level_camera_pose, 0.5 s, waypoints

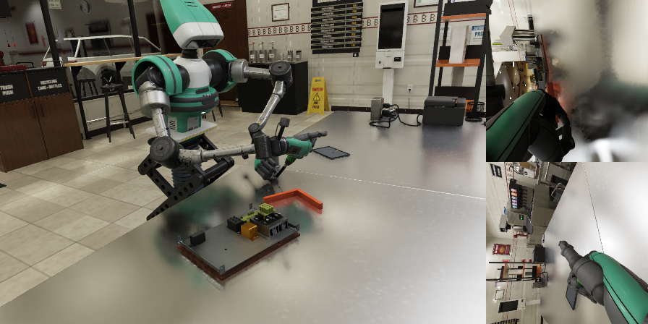R 205 312 1181, 36 -20 91, 83 51 -21, 0, tips 66 95 80, 22 43 75, 5 41 74, -12 39 73, -29 45 75. L 93 480 1179, 65 66 -39, 52 0 86, 0, tips 17 -39 106, 19 -51 108, 7 -45 65, -10 -42 58, -21 -41 53. Base. Camera 484, -2 32 95, 100 6 0
R551578545536480591583551479000t500500500i500500500m500500500r500500500l500500500 L523620545565566461552500586000t500500500i500500500m500500500r500500500l500500500 B500500500

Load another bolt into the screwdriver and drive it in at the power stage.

R553575544536480591583551479000t499500500i500501497m500501497r500501498l500500499 L523620545564566461552500586000t501497499i500504498l501501501
